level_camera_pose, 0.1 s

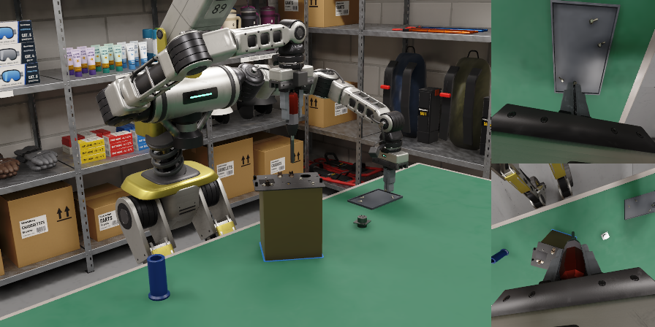R 108 334 1496, 0 100 -1, 80 1 59, 33. L 423 629 1721, 0 100 0, -49 0 87, 2. Base. Camera 1420, -1 30 95, 100 4 0
R527583624500600499580501559033 L606657680500600500451500587002 B500500500

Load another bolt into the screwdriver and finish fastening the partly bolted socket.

R527583624500600499580501559023 L605656680500600499451500587000
